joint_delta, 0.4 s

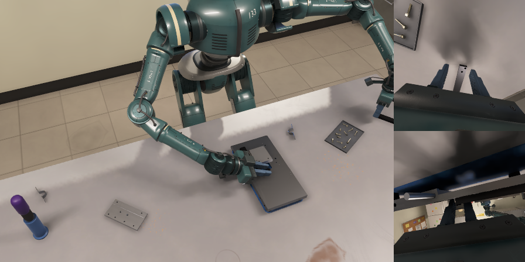R joints 53 37 -77 79 -50 37 -81, 517 -36 50, 15 89 -43, -99 17 0, 19. L joints 86 78 -110 79 -86 67 -142, 410 544 40, 0 -1 -100, -61 80 0, 50. Torso joints 363. Base. Camera 1117 -523 1091, -62 23 -75, 36 93 0

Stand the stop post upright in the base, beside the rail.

R500527510517513513507501 L484490500464515487471485 B500500500
